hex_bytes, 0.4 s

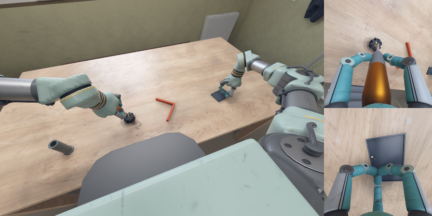R 425 579 511, -2 99 -15, 15 15 98, 1, tips 0 -10 130, 7 3 130, -7 3 129. L -196 424 287, 5 92 39, 24 -39 89, 29, tips 0 22 146, 20 -13 146, -19 -11 145. Base. Camera 1355, 0 82 57, 100 0 0

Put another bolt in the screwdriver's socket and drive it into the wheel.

802802804800800800EF28008008008008008008008008006BBB0D71AA606635FDE66800800800800800800800800800800800800
